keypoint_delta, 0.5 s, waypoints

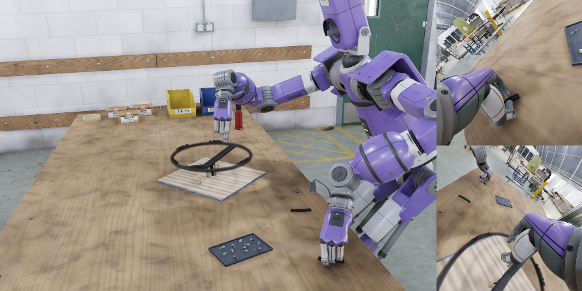R 10 472 1469, -4 100 -2, -13 -3 -99, 15, tips 15 25 125, 15 68 126, 6 43 74, -10 40 66. L 258 646 940, 0 100 -1, 39 1 92, 1, tips 18 -34 106, 19 -56 108, 7 -44 67, -10 -41 59. Base. Camera 646, -1 32 95, 100 4 0

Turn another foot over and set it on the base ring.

R445487542596482428566472429t500499500i500501500m500500500r500500500 L496425505496499502499500510t500496499i501504498m500500500r500500501 B500500500
